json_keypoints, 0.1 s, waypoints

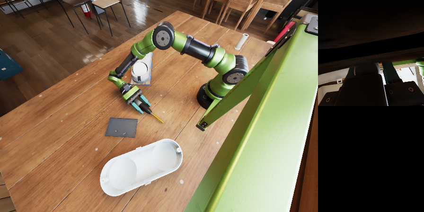R 247 301 18, -89 0 -46, 0 -100 0, 48. Camera 21 450 528, 30 -36 -88, -77 -64 0
{"arm": {"points": [353.6, 300.5, 72.9, 246.8, 334.5, 18.1, 246.9, 266.6, 17.9]}}

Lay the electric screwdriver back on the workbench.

{"arm": {"points": [352.6, 298.9, 70.2, 246.0, 332.2, 14.6, 246.7, 263.9, 14.3]}}
